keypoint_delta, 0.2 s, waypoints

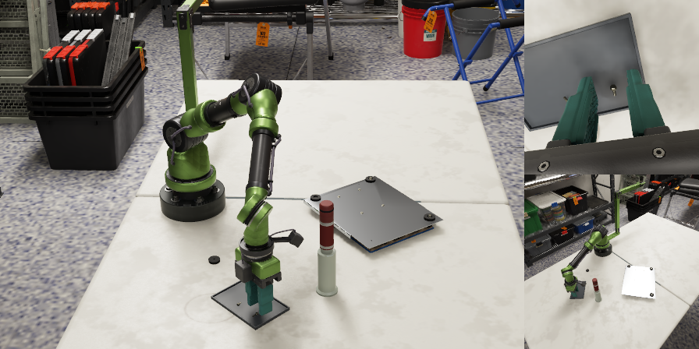R -46 989 1291, 0 100 0, 59 0 -81, 30. Camera 1019, -2 47 88, 100 4 0

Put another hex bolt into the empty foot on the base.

R501502501
